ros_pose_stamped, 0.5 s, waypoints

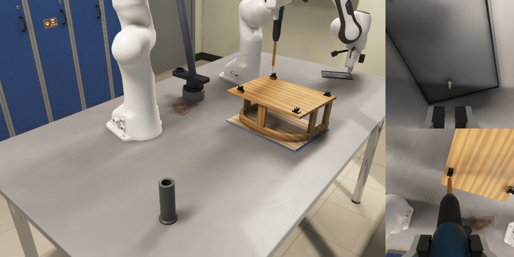R 313 123 381, 2 0 -100, 19 -98 0, 34. L 440 728 45, 0 0 -100, -13 99 0, 10. Camera 939 -1093 620, -58 67 -47, 76 65 0
right_pose: {position: {x: 0.3126, y: 0.1232, z: 0.3815}, orientation: {x: 0.996, y: 0.093, z: 0.012, w: 0.000}}
right_gripper: {position: 0.0343}
left_pose: {position: {x: 0.4398, y: 0.7279, z: 0.0454}, orientation: {x: 0.066, y: -0.998, z: 0.000, w: 0.002}}
left_gripper: {position: 0.0098}

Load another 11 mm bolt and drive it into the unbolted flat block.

right_pose: {position: {x: 0.3119, y: 0.1240, z: 0.3755}, orientation: {x: 0.996, y: 0.093, z: 0.005, w: 0.000}}
right_gripper: {position: 0.0003}
left_pose: {position: {x: 0.4361, y: 0.7268, z: 0.0368}, orientation: {x: 0.066, y: -0.998, z: 0.000, w: 0.003}}
left_gripper: {position: 0.0099}
